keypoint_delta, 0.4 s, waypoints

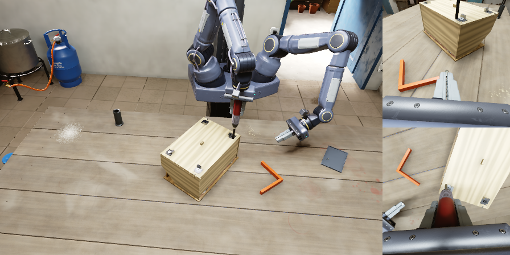R 194 721 898, 1 100 0, -97 0 25, 31. L 412 905 923, -84 49 -23, -23 5 97, 2. Base. Camera 1033, 1 67 74, 100 -1 0

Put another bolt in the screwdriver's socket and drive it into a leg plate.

R500504498490500506510500501 L427508492477434488476436497 B500501500
